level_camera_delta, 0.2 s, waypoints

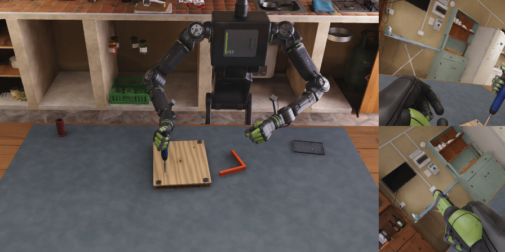R -59 954 1238, 56 7 -82, -80 -19 -57, 0, tips 65 95 80, 22 42 67, 5 42 71, -11 40 72, -29 44 70. L 245 991 1361, -91 41 0, 12 28 95, 0, tips 17 -37 106, 18 -57 108, 6 -43 74, -10 -40 66, -22 -39 59. Base. Camera 1201, 1 57 82, 100 -1 0

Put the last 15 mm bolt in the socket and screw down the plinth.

R501503500501500500500t499500499i500501497m500500496r500500495l500500498 L500500500t500500500i500500500m500500500r500500500l500500500 B500500500
